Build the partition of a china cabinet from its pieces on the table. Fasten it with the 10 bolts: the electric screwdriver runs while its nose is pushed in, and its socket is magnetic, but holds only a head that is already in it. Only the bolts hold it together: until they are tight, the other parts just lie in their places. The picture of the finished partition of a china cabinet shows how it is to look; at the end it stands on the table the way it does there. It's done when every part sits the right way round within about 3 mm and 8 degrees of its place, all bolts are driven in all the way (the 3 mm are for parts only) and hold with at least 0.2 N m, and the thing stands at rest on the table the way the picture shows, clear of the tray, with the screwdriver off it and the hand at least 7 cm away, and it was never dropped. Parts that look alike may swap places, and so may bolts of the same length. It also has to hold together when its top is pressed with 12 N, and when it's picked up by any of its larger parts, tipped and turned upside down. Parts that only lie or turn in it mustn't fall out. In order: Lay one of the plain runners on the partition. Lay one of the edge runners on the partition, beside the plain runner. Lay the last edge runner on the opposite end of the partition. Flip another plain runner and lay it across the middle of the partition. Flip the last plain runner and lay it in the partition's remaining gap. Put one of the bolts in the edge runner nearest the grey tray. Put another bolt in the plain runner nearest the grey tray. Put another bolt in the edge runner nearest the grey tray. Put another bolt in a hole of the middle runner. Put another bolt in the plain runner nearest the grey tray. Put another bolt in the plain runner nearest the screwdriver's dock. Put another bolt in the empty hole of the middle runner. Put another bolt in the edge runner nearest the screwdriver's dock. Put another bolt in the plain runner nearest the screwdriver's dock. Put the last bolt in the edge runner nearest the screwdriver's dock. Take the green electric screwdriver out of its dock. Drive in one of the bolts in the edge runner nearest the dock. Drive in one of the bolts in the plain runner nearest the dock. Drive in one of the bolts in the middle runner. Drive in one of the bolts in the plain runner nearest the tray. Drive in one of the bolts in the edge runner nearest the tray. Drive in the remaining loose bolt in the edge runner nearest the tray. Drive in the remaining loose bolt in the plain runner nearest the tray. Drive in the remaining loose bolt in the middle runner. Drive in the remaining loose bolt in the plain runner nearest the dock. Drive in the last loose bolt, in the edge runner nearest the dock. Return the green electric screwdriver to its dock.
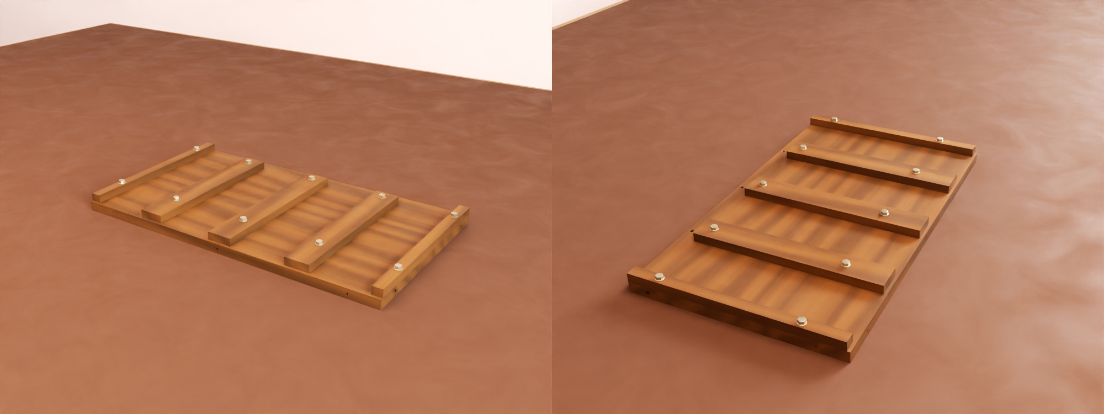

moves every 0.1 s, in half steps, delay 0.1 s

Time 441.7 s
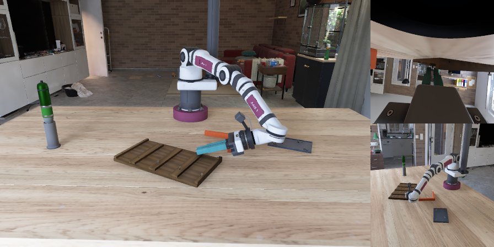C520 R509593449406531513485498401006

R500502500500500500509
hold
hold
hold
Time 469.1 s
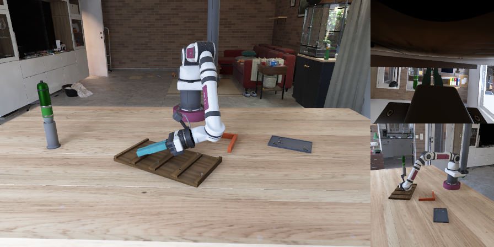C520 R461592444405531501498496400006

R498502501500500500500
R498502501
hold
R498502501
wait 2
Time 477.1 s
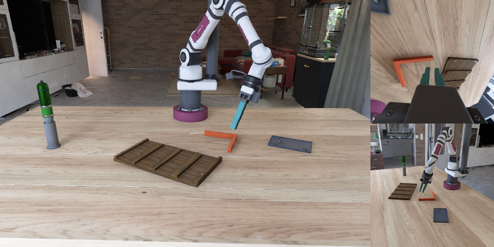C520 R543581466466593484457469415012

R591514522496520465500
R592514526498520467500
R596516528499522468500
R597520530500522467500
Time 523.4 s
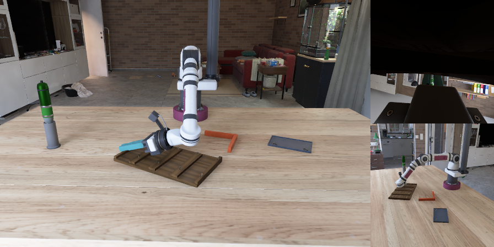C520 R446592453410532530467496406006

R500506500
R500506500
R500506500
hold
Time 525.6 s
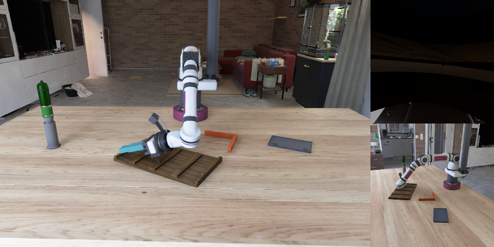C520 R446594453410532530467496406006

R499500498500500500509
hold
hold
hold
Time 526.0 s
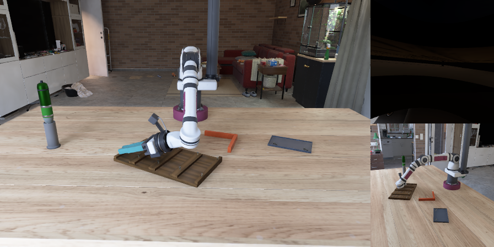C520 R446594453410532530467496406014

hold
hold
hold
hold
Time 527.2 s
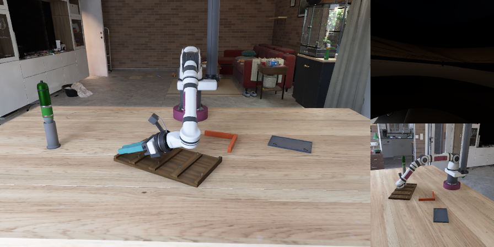C520 R446594453410532530467496406015

hold
hold
hold
hold
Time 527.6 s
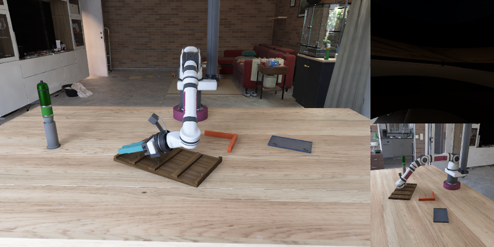C520 R446594453410532530467496406015

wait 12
R501492502
R503472500
R517456500498498497494
R543450500497494492500
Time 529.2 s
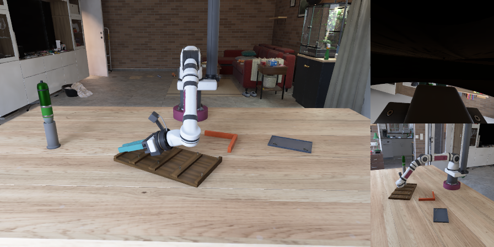C520 R446591453410532530467496406015

R568454501496490488500
R588466504494488485500
R599478509490488483500
R604486515487492480500
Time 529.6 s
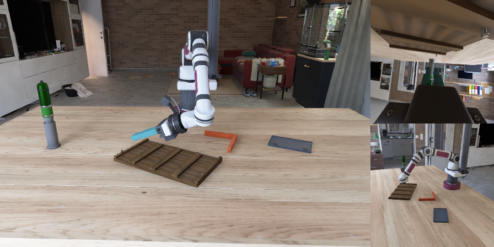C520 R457583453411538523473495404008

R606492518485494476500
R607496520482496476500
R604496519481500474500
R602496519478502471500
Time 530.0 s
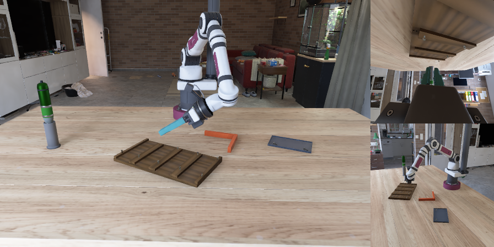C520 R482580457417555510480487403008

R598498517477504470500
R592500516478508471500
R588502517480510470500
R585502517482512469500
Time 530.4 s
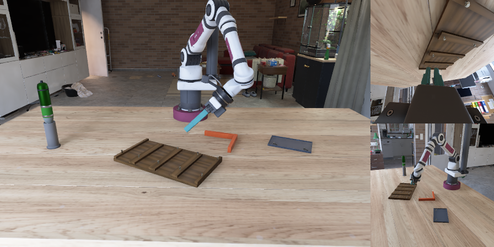C520 R502579461430571501474476407008

R584502515482512469500
R581502512482514469500
R580504510482516469500
R581508512484518469500
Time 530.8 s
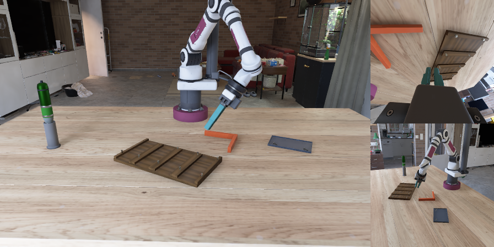C520 R520580464447584494461470413008

R580510513487518470500
R580510513487518470500
R583508511489520468500
R586510511489520468500
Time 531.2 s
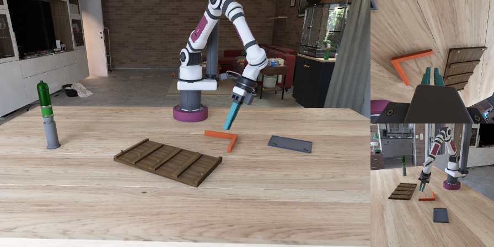C520 R535581467462592491446470422008

R590510513490522467500
R592512513493522468500
R596514515494520469500
R599518519494520469500
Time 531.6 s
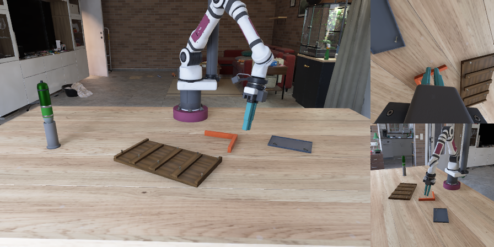C520 R554583470482598487429478433008

R594520519496520471500
R583524521498518474500
R569528518499514478500
R550534513499510486500
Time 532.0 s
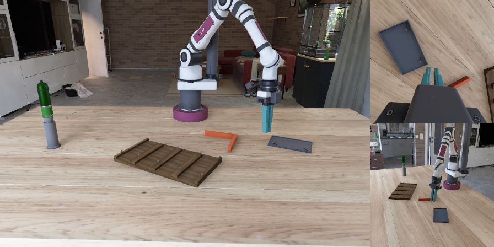C520 R576588474501599485416493447008

R530534507500506490500
R512532503
R504524502
R503512500
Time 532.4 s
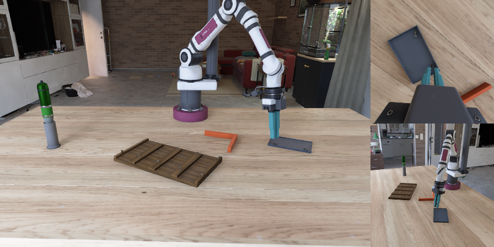C520 R583595476507599485413499451008

hold
R500500500
hold
hold
hold
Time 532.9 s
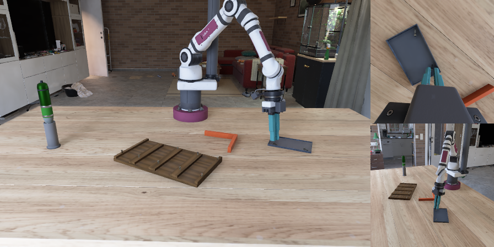C520 R583596476508599485413499451008

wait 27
R500502500
R500506500
R498510501
R498512501
R501512502
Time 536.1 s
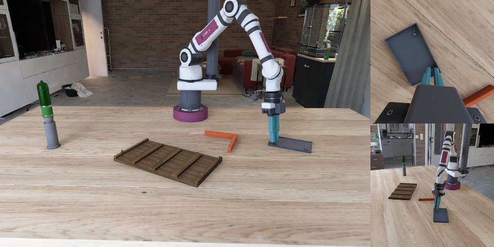C520 R583598476507599485413499451008

R501510502
R500510500
hold
hold
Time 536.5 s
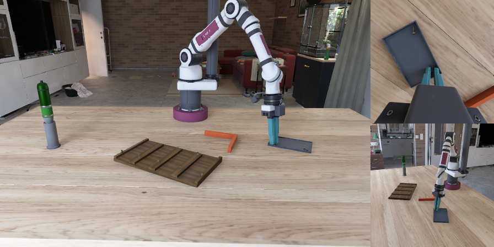C520 R583600477507599485413499451008

hold
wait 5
R500502500499500498497
hold
R500504500500500500500
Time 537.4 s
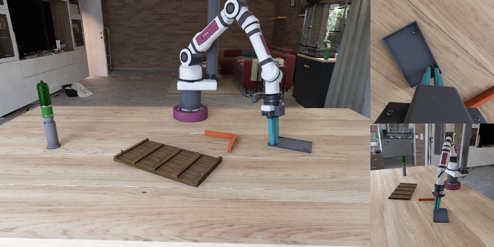C520 R583600477508598484413500451008

hold
hold
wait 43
R500492500500500500497
R499472498
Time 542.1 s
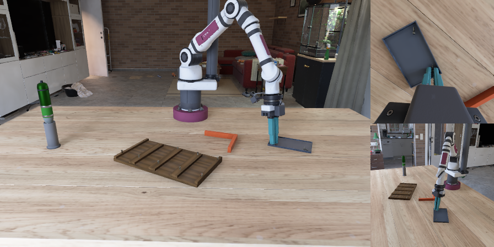C520 R583600477508598485413499451006

R484454495501496504500
R454446492502492513500
R428450491506488521500
R410462490508486527500
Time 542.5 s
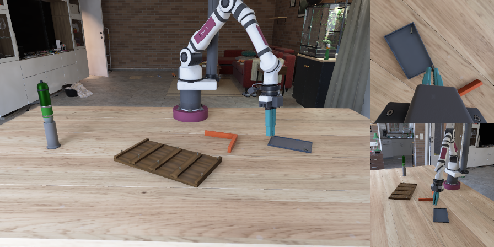C520 R578591476505599485414496448006

R401476491510484530500
R400482490512482533500
R401484491512482533500
R407486492514482532500
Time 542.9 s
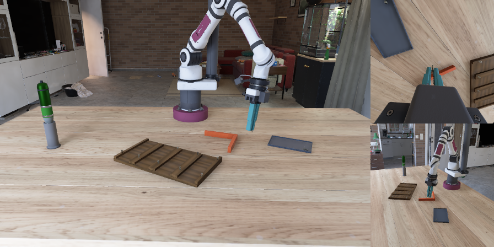C520 R556585473484598492425483436006

R412486496515484534500
R418486497515484534500
R420490497517484532500
R422492496518486531500
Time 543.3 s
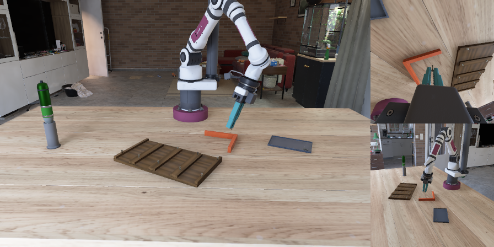C520 R537582472463593499438475425006

R423494497518486531500
R428496497520488530500
R428496497522490529500
R429496496523490530500
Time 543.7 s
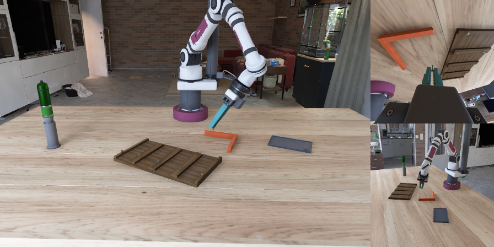C520 R521580471444582508451475417006

R432498496523492530500
R434500495524494529500
R431502492524496529500
R430504493524498529500
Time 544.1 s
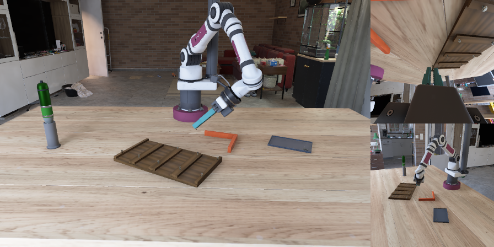C520 R506580470428567518460481410006

R425506494525502526500
R421508494525506526500
R419510495524508525500
R425514496521510522500
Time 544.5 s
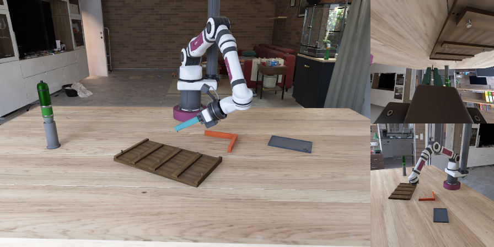C520 R492581469419550530460489409006

R434520499516510518500
R447528502511508514500
R464532502507506510500
R480532500
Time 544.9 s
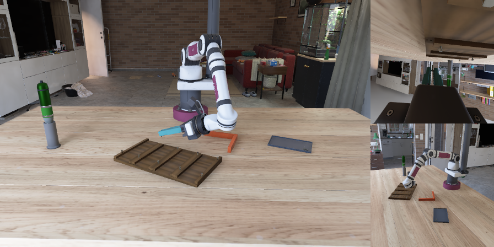C520 R477586469416533543453496412006

R493528500
R499520498
R502510499
R502504499
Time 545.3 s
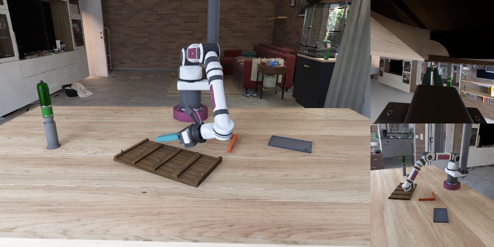C520 R476591468416532544453496412006

R500502500
hold
hold
hold
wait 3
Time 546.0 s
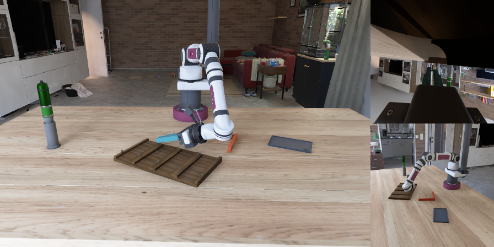C520 R476591468416532543453496412006

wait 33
R500502500
R500504500
R500506500
R501506502
R501506502
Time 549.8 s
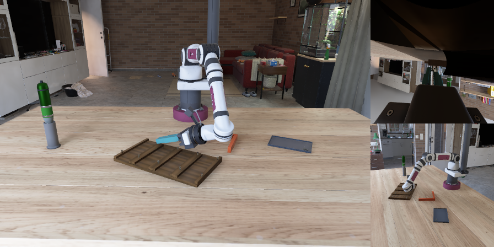C520 R476592468416532543453496412006

R500506500
hold
hold
hold
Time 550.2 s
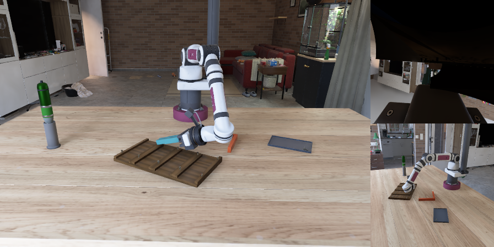C520 R476593469416532543453496412006

hold
hold
hold
hold
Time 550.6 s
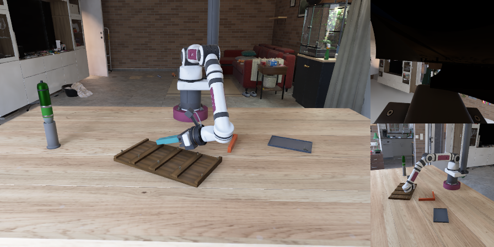C520 R476593469416532543453496412006

hold
hold
hold
hold
hold
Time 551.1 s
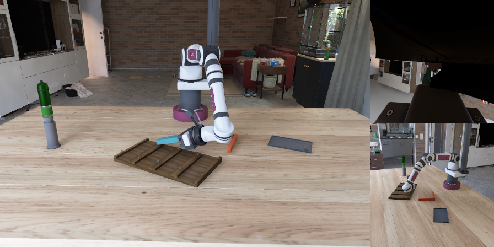C520 R476593469416532543453496412006

hold
hold
hold
hold
hold
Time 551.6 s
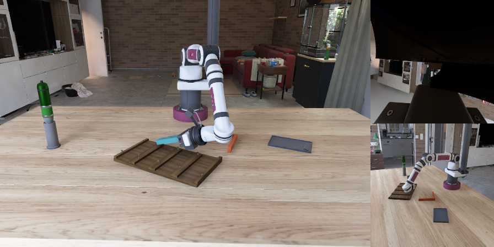C520 R476593469416532543453496412006

hold
R500502500
hold
R502504499
hold
R500500500500500500509
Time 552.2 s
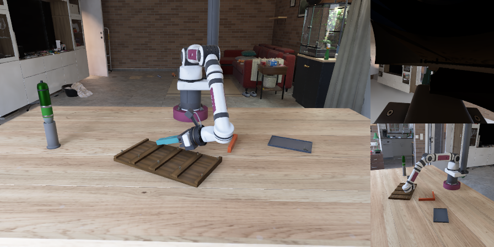C520 R476594468416532543453496412006

hold
R500500500
hold
hold
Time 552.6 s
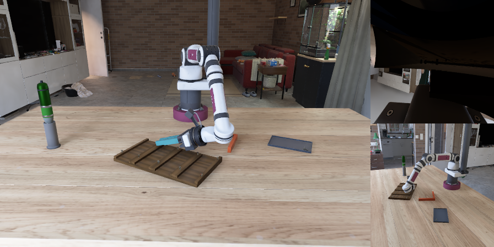C520 R476594468416532543453496412015

hold
hold
hold
hold
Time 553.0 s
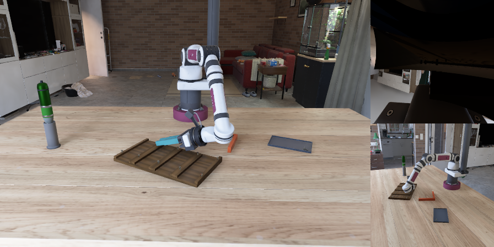C520 R476594468416532543453496412015

hold
hold
hold
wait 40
R502488499
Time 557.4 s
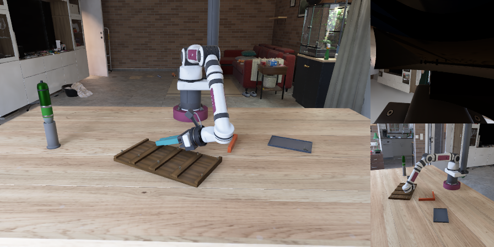C520 R476594468416532543453496412015

R503468500499500498505
R520452497495498496500
R546448491488498494500
R570456487482498489500
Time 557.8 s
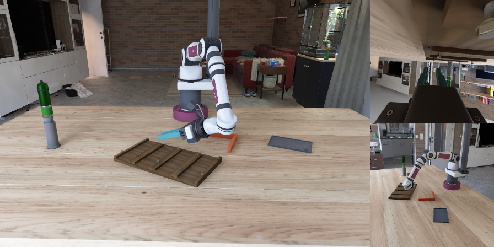C520 R478588468416534542454495412020

R590470487477498482500
R601480492473498480500
R604486495472502479500
R604490495475504476500
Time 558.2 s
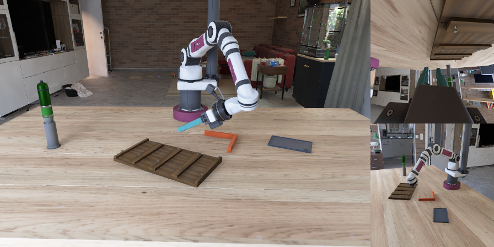C520 R499580466421552531454483413020

R602494496474506475500
R600496497475508474500
R599500496475510474500
R601504495477510472500
